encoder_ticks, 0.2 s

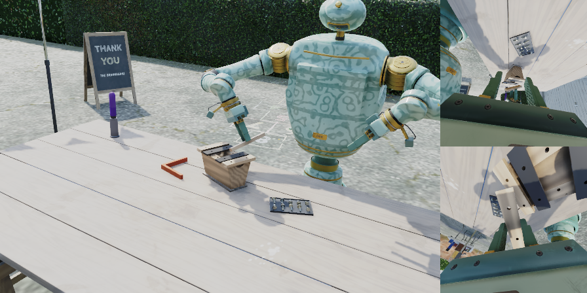R joints 62 55 -55 108 122 -93 -65, 456 -190 201, -1 51 -86, -67 -64 -37, 30. L joints 65 63 -54 114 132 -85 -32, 437 190 258, 1 -65 -76, 99 -12 12, 48. Torso joints 324. Base. Camera 1633 385 692, -80 -46 -38, -52 86 4
2751,2669,1419,3279,3437,987,1309,30,2782,2760,1429,3340,3549,1086,1681,48,324,0,0,2048

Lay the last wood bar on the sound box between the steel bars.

2797,2676,1365,3294,3403,867,1307,0,2850,2774,1379,3355,3526,959,1775,48,324,0,0,2048
